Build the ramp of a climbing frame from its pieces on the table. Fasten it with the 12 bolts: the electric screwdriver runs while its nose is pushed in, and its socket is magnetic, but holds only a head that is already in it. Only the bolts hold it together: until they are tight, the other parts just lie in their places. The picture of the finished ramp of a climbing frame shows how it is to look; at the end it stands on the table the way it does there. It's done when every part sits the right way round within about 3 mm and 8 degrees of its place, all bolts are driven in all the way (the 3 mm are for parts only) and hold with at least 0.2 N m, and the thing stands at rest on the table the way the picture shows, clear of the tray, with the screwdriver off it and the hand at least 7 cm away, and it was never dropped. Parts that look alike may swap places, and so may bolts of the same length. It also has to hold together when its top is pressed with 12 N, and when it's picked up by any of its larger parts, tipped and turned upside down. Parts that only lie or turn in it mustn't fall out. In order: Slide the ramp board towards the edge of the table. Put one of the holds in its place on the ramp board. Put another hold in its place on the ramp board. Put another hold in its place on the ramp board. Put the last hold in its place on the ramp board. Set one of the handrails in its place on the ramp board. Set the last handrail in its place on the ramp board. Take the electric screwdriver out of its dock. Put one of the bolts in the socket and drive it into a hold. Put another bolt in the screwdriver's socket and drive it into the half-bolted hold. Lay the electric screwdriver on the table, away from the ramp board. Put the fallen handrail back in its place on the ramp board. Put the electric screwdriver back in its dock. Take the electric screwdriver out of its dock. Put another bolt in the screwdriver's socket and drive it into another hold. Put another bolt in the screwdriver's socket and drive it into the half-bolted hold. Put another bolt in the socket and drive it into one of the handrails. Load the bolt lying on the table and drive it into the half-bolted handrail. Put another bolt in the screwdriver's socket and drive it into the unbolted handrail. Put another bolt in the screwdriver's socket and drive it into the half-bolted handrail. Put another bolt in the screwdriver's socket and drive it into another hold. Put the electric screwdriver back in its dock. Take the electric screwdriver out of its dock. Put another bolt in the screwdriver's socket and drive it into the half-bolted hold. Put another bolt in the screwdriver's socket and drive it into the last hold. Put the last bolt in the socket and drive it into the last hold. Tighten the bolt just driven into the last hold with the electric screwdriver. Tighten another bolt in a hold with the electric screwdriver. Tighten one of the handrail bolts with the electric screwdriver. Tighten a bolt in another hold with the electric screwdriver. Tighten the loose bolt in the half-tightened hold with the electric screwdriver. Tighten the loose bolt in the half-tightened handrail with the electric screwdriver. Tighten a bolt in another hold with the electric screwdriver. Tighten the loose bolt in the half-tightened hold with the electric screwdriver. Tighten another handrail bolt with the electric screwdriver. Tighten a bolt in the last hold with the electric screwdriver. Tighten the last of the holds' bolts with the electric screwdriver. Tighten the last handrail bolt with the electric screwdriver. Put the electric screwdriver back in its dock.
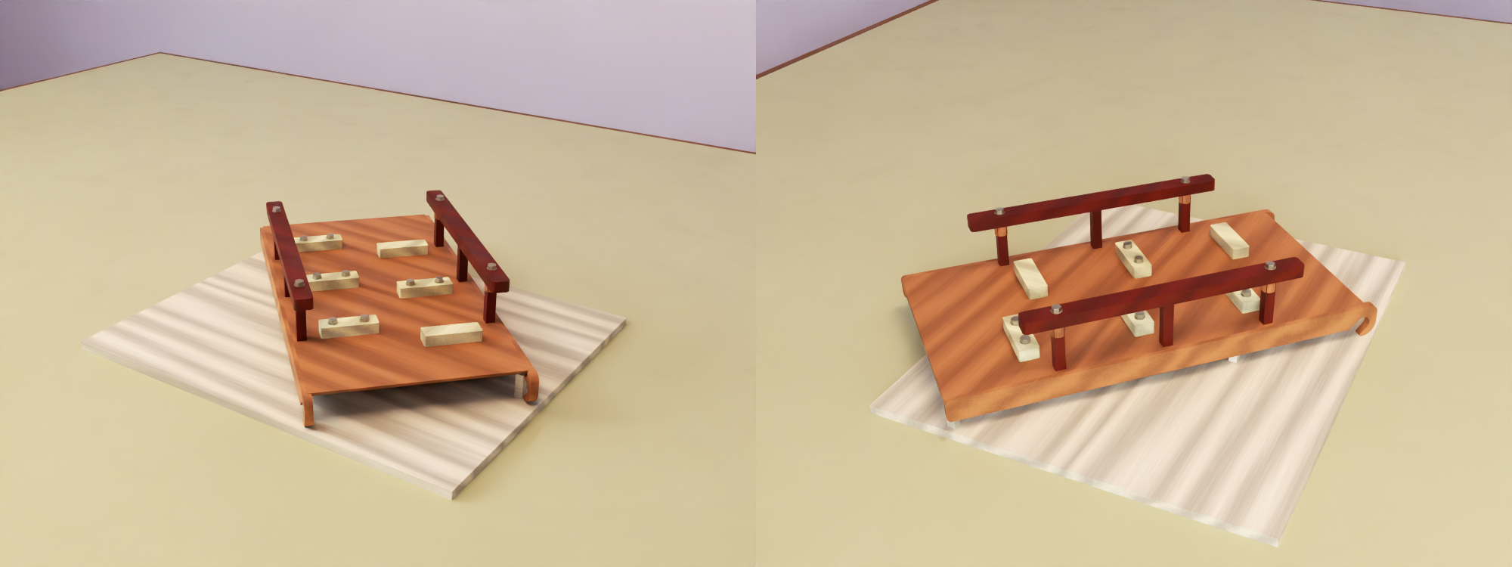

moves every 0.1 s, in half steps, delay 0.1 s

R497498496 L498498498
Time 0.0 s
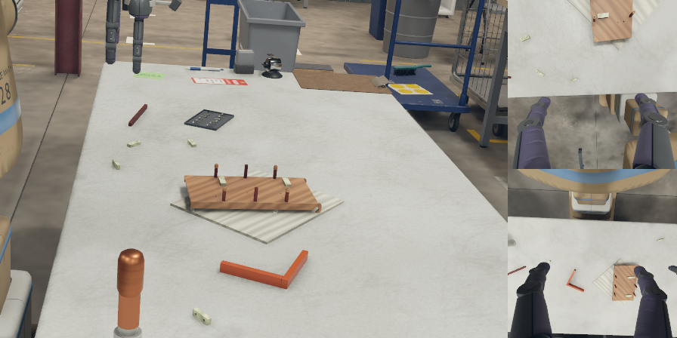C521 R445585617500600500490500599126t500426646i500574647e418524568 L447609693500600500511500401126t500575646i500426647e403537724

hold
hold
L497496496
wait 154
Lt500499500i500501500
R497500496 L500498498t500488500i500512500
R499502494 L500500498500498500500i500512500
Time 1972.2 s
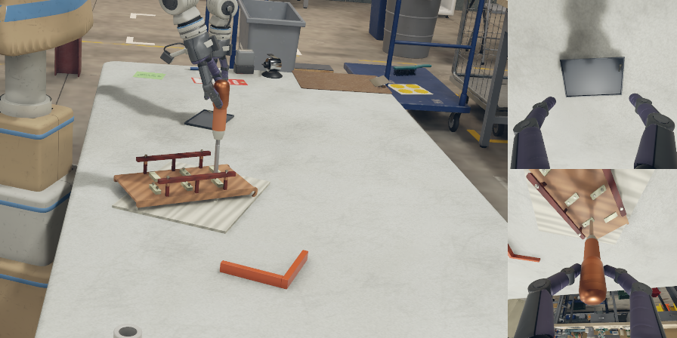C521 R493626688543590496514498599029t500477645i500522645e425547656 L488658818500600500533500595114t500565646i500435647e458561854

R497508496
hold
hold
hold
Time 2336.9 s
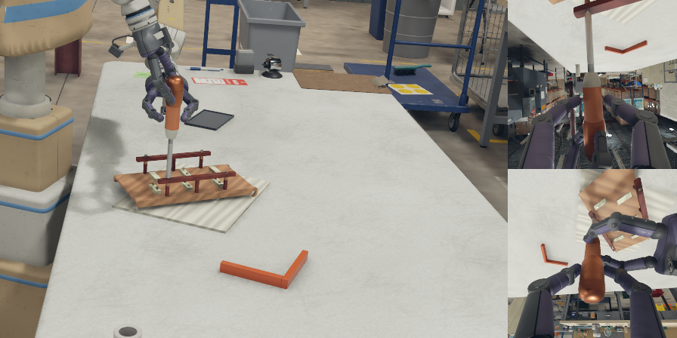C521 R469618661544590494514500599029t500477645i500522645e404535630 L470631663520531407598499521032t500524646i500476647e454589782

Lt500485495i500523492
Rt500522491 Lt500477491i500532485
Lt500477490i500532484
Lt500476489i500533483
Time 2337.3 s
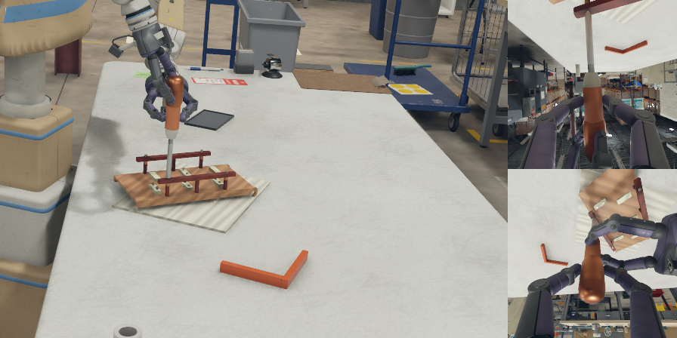C521 R469618661544590494514500599029t500477645i500522645e404535630 L470631663520531407598499521024t500521645i500481646e454589782

hold
Lt500477490
hold
hold
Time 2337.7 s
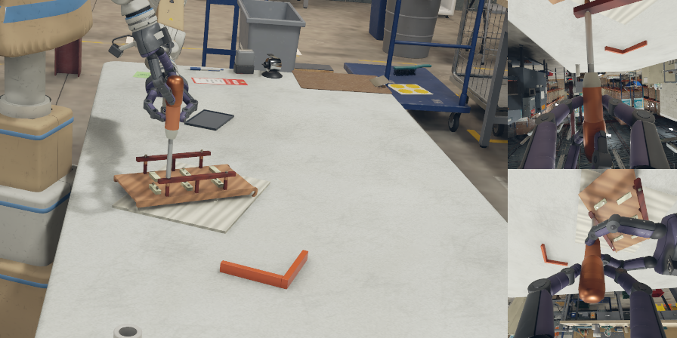C521 R469618662544590494514500599029t500477645i500522645e404535630 L470631663520531407598499521023t500521645i500481645e454589782

hold
hold
hold
hold
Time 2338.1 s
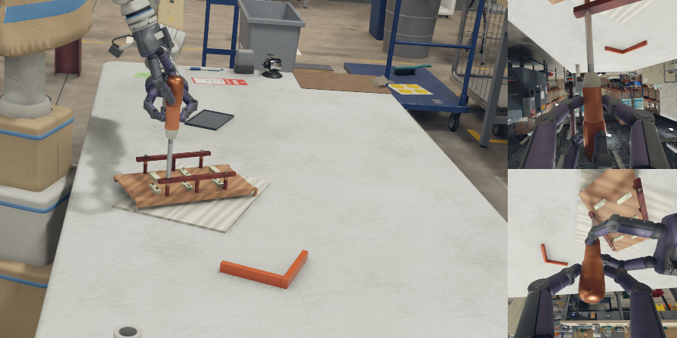C521 R469618662544590494514500599029t500477645i500522645e404535630 L470631663520531407598499521023t500521645i500481645e454589782

hold
hold
hold
hold
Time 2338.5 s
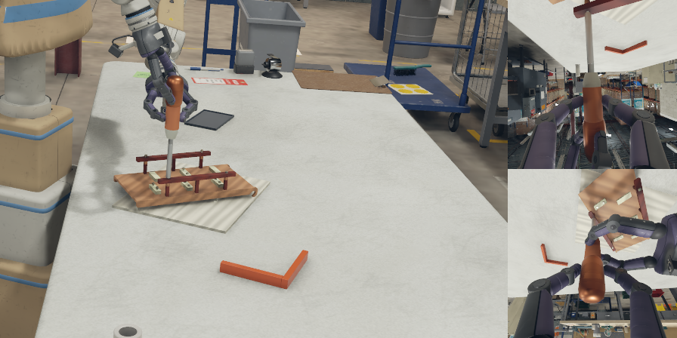C521 R469618661544590494514500599029t500477645i500522645e404535630 L470631663520531407598499521023t500521645i500481645e454589782

R498498502 L496498503
R498500502 L496500503
R498502502 L496502503
R498504502 L496504503
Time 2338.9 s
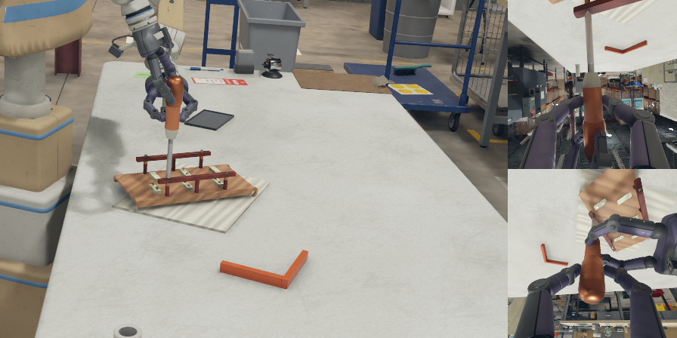C521 R469618661544590494514500599029t500477645i500522645e404535630 L470631663520531407598499521023t500521645i500481645e454589782

hold
hold
L496500503
hold
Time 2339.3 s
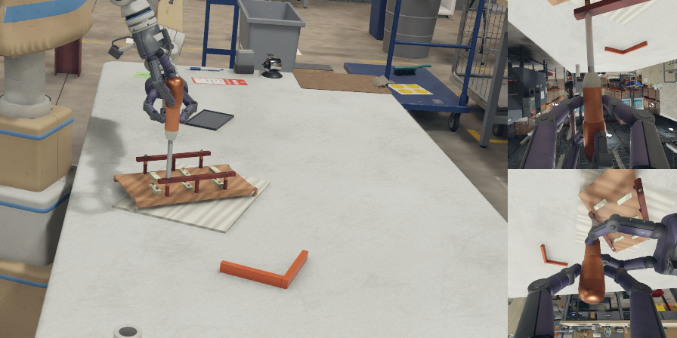C521 R469619661544590494514500599029t500477645i500522645e404536630 L470631663520531407598499521023t500521645i500481645e453590781

R500500502
hold
hold
hold
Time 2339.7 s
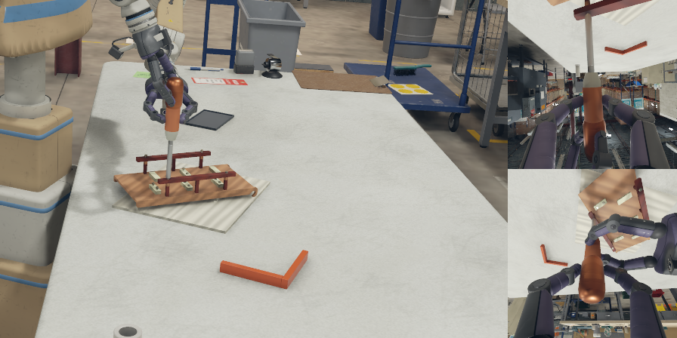C521 R469619661544590494514500599029t500477645i500522645e404536630 L470632663520531407598499521023t500521645i500481645e453590781

hold
hold
L496500503
hold
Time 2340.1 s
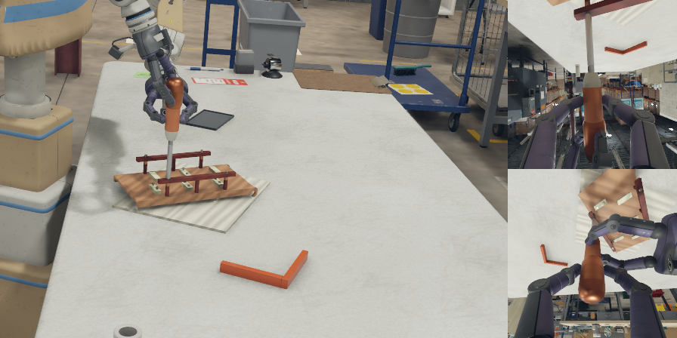C521 R469619661544590494514500599029t500477645i500522645e404536630 L470632663520531407598499521023t500521645i500481645e453590781

hold
hold
R501500504
R498500502
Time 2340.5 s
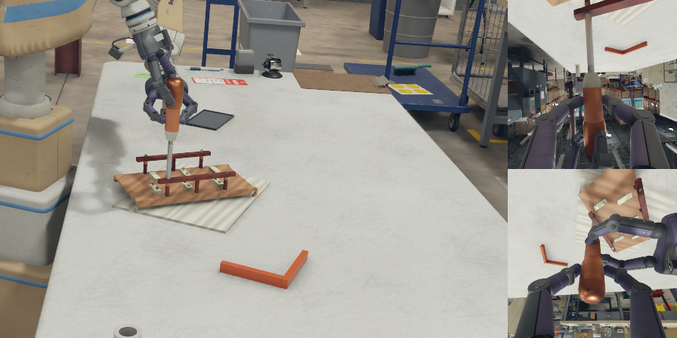C521 R469619661544590494514500599029t500477645i500522645e404536630 L470632663520531407598499521023t500521645i500481645e453590781

R498500502
R498500502 L496500503
hold
hold
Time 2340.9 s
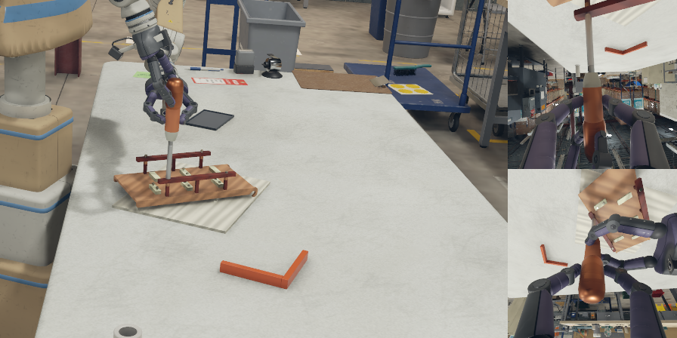C521 R469620661544590494514500599029t500477645i500522645e404536630 L470632663520531407598499521023t500521645i500481645e453590781

L497500505
hold
R498500502 L496500503
hold
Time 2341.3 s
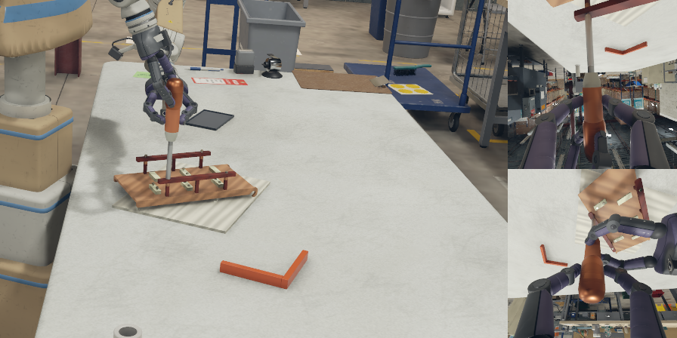C521 R469620662544590494514500599029t500477645i500522645e405536630 L470632663520531407598499521023t500520645i500481646e453590781

R499500504 L496500503
hold
hold
hold
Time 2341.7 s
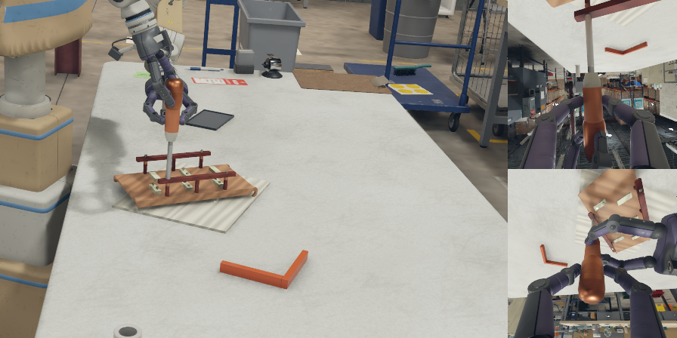C521 R469620662544590494514500599029t500477645i500522645e405536630 L470632663520531407598499521023t500521645i500481645e453590781

hold
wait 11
R500496502 L496496503
R500490502 L498492502
R498490502 L498490502
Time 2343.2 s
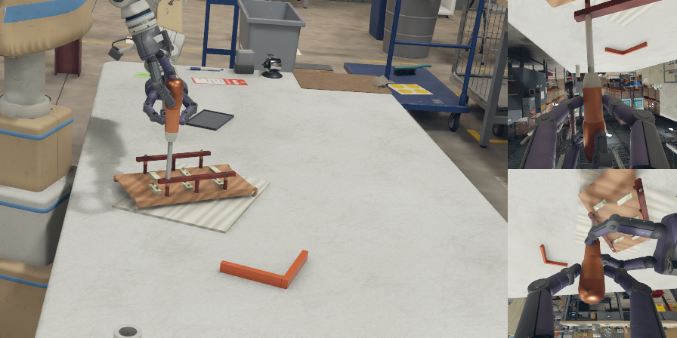C521 R469620662544590494514500599029t500477645i500522645e405536630 L470632663520531407598499521023t500521645i500481646e453590781

R498492502 Lt500479491i500530485
L496496503t500490497i500515495
Lt500501500i500500501
Lt500503500i500498500
Lt500504500i500496500
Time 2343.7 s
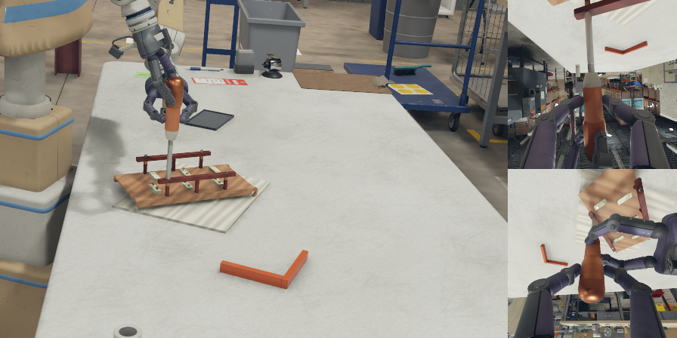C521 R469619661544590494514500599029t500477645i500522645e404536630 L470631663520531407598499521024t500521645i500481646e454590782

Lt500507500i500491500
Lt500507500i500491500
Lt500504500
Lt500502500i500496500
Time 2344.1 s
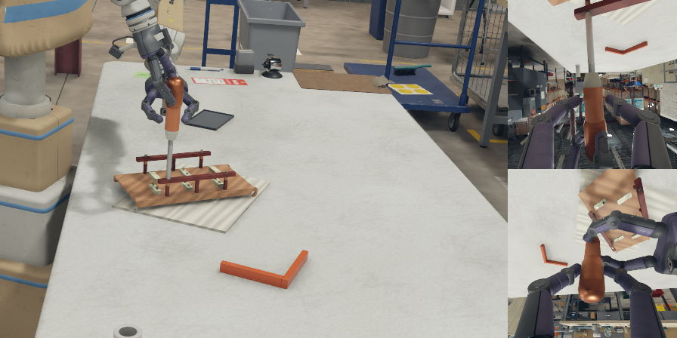C521 R469619662544590494514500599029t500477645i500522645e404536630 L470631663520531407598499521040t500529646i500473646e453590782

Lt500506500i500493500
hold
hold
Lt500502500i500497500
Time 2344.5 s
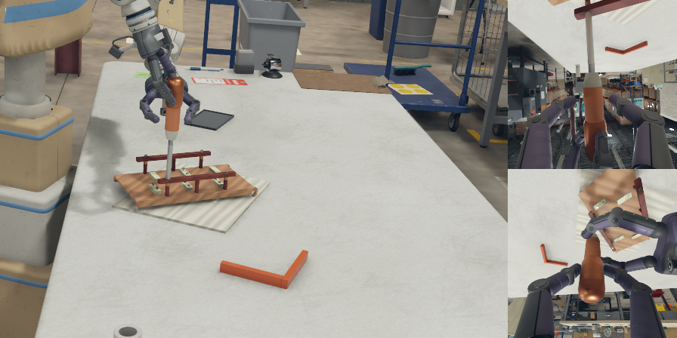C521 R469619662544590494514500599029t500477645i500522645e404536630 L470631663520531407598499521052t500535646i500466646e453590782

L497496507t500503500i500497500
L495496515
L492496532
L489496551e522494543
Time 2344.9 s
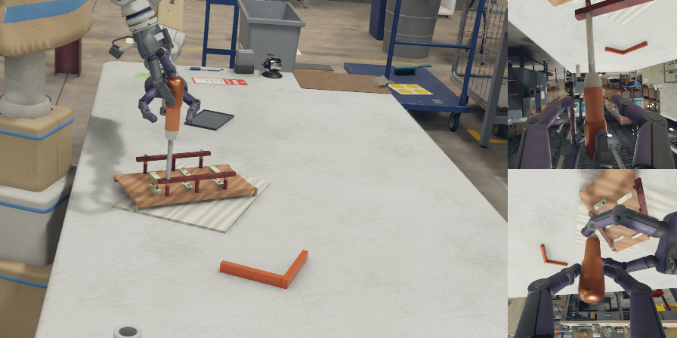C521 R469619661544590494514500599029t500477645i500522645e404536630 L469631664520531407598499521058t500538646i500463646e454590783

L486496564
L485498570
L486498558
L491498536
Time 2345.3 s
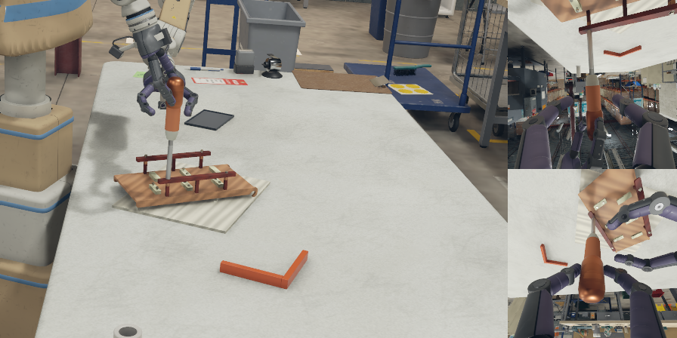C521 R470619662544590494514500599029t500477645i500522645e405535630 L467631675520531407598499521060t500539646i500462646e459589793

L493498518
hold
hold
hold
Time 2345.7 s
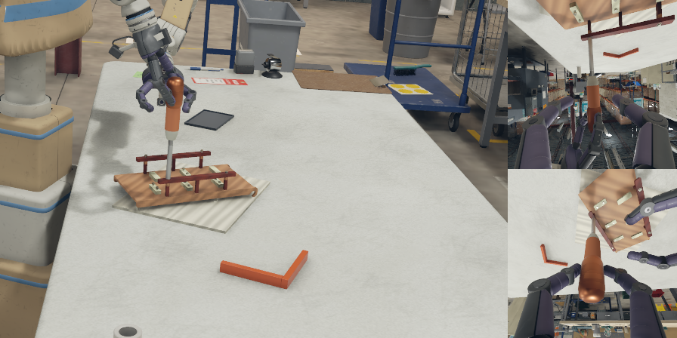C521 R469619661544590494514500599029t500477645i500522645e404535630 L466631680520531407598499521060t500539646i500462646e460589798

hold
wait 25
R499484504
R497458505
R499448504
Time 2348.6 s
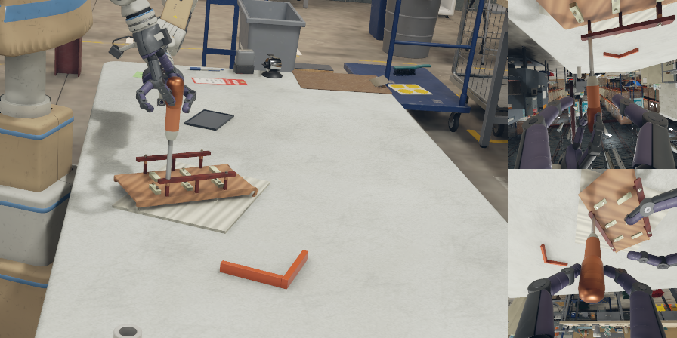C521 R469619662544590494514500599029t500477645i500522645e404535630 L466631680520531407598499521060t500539646i500462646e460589798

R497464505
hold
hold
R498496502
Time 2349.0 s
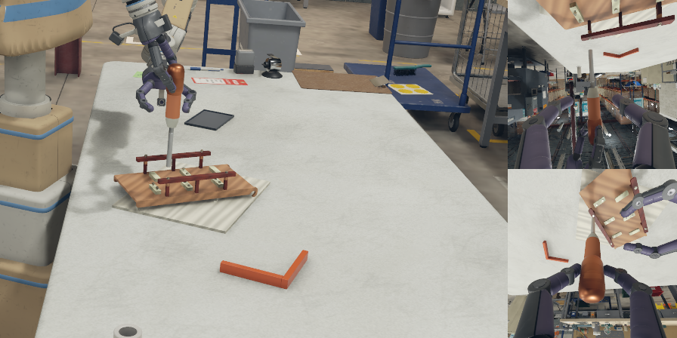C521 R469612662544590494514500599029t500477645i500522645e403532631 L466631680520531407598499521060t500539646i500462646e460589798

hold
hold
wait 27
L497500507
L493504518
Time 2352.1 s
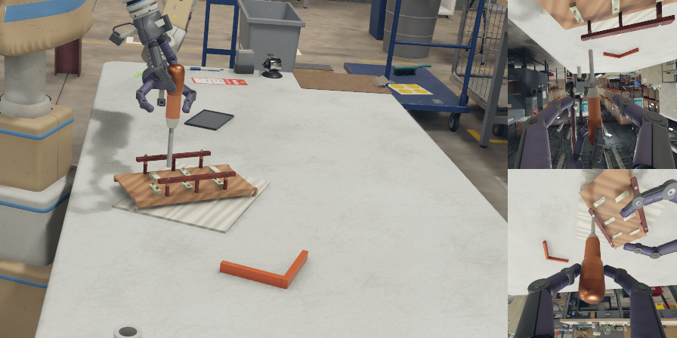C521 R469612662544590494514500599029t500477645i500522645e403532631 L466631680520531407598499521060t500539646i500462646e460589798

L485514538500502500500
L474522558500504500500
L470528567498506500500
L471526562498506500500e501512547
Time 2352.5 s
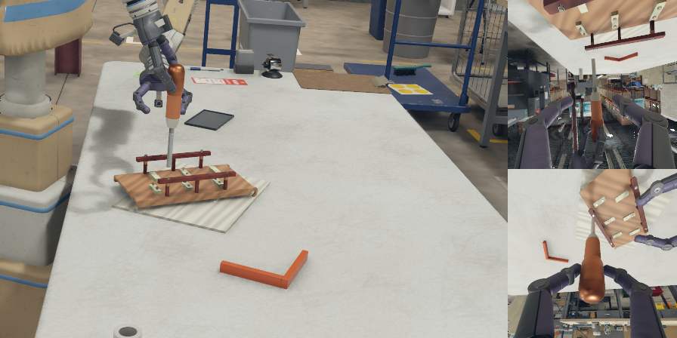C521 R469612662544590494514500599029t500477645i500522645e403532631 L463635688518532407598499519060t500539646i500462646e461591804

L480518543
L490506520500502500500
L495500507500502500500
hold
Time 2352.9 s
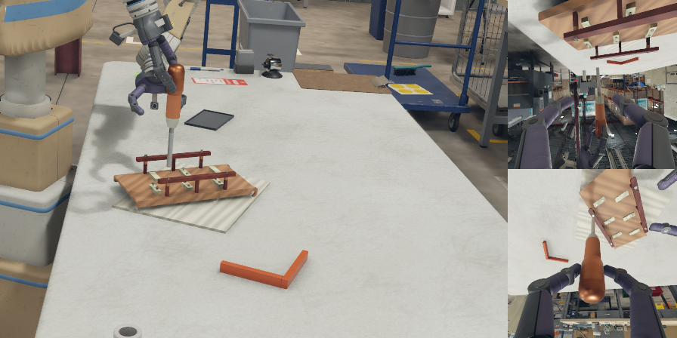C521 R469612662544590494514500599029t500477645i500522645e403532631 L459639695516531406599500517060t500539646i500462646e461593811

hold
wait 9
R497496505
R497498507498500500500
R495506517490500502500
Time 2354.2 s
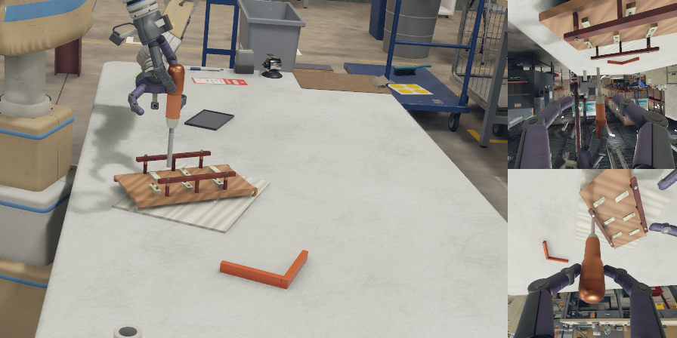C521 R469612662544590494514500599029t500477645i500522645e403532631 L459639695516531406599500516060t500539646i500462646e461593811

R490514534482500501500
R487524549474500503500
R486532558470500504500
R487536561468500504500e570496623
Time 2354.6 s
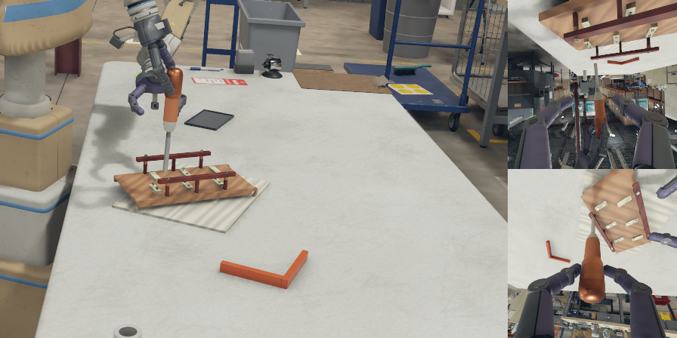C521 R468617669542589482514514598029t500477645i500522645e411531640 L459639695516531406599500516060t500539646i500462646e461593811

R486534558470500504500e556494632
R487528547476500503500
R489516530486500501500e520504574
R494504513494500501500
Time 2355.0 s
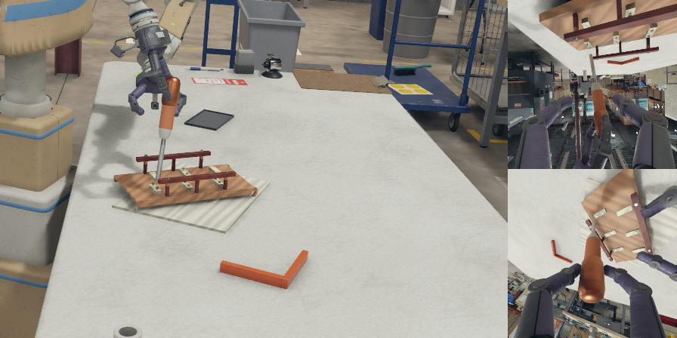C521 R466624679540585465513532594029t500477645i500522645e423531664 L459639696516531406599500516060t500539646i500462646e461593811

R496498503
hold
L498498500
hold
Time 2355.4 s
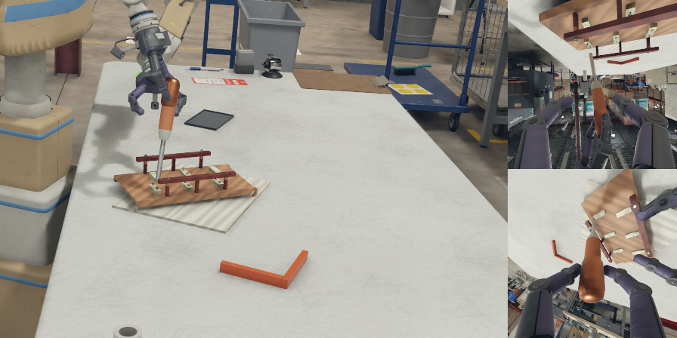C521 R466625680540585464513533593029t500477645i500522645e424530669 L459639696516531406599500516060t500539646i500462646e461593811

hold
hold
hold
hold
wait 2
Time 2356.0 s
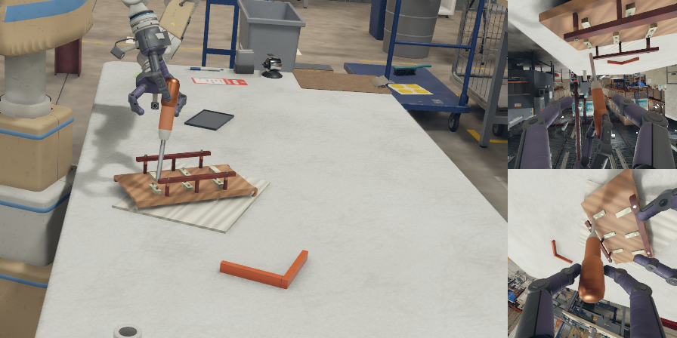C521 R466625680540585464513533593029t500477645i500522645e423530669 L459639696516531406599500516060t500539646i500462646e461593811

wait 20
R496498501
R498502500
R498506502
R498508502
R496510501
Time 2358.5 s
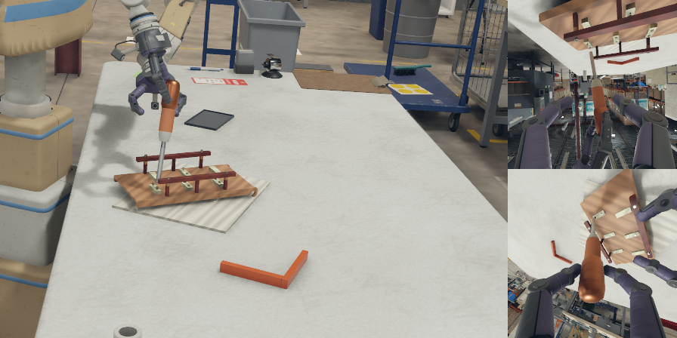C521 R466626680540585464513533593029t500477645i500522645e424531669 L459639696516531406599500516060t500539646i500462646e461593811

R496506501
R496502501
hold
R495496493504500499500
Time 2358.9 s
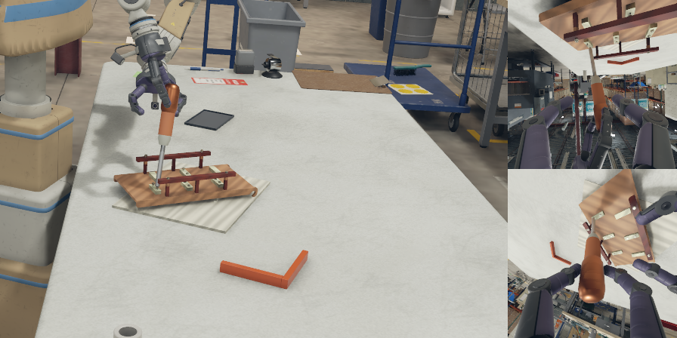C521 R466628680540585464513533593029t500477645i500522645e425533669 L459639696516531406599500516060t500539646i500462646e461593811

R494492479512500498500
R493490465522500498500
R492488457526500497500e460492398
R491490453530500496500
